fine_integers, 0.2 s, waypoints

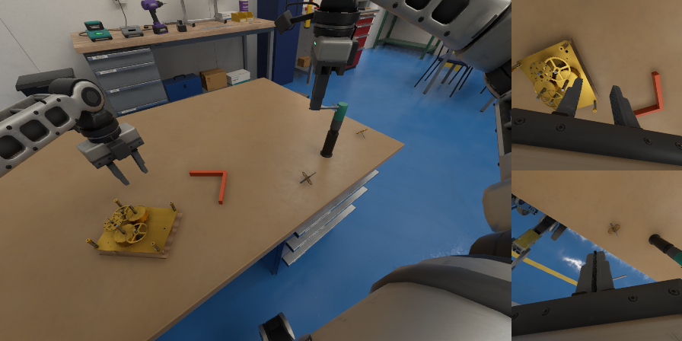R 413 -312 314, 0 0 -100, 85 -53 -1, 3. L 568 112 134, -5 -5 -100, 48 -88 2, 42. Base. Head -25 45. Camera 114 -34 499, 64 -30 -71, -42 -91 0
41328,-31235,31359,-27454,-15140,31,304,56780,11188,13418,30083,7597,-905,4192,0,0,0,-4315,7856

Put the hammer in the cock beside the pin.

42055,-30214,31367,-27312,-15541,-56,0,56480,12452,13443,29937,7975,-939,4192,3,1,13,-4293,7854
